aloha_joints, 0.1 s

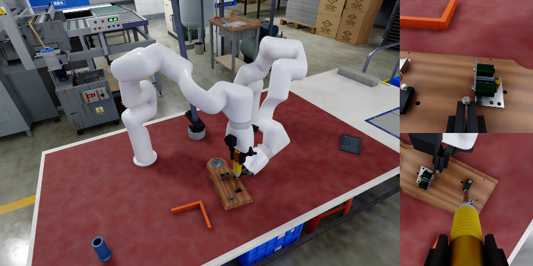R joints 26 10 10 104 -3 66 108, 484 -24 231, 1 0 -100, 94 33 0, 34. L joints -4 25 25 138 95 48 -160, 414 27 40, 0 -88 -47, -100 0 0, 2. Camera 1057 -404 858, -74 30 -60, 41 91 -6
[-0.071, 0.442, 0.429, 2.404, 1.657, 0.843, -2.792, 0.02, 0.460, 0.178, 0.183, 1.820, -0.044, 1.147, 1.891, 0.38]

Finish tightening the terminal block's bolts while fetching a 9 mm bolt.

[-0.068, 0.449, 0.428, 2.401, 1.661, 0.835, -2.794, 0.00, 0.459, 0.181, 0.182, 1.835, -0.045, 1.128, 1.892, 0.23]
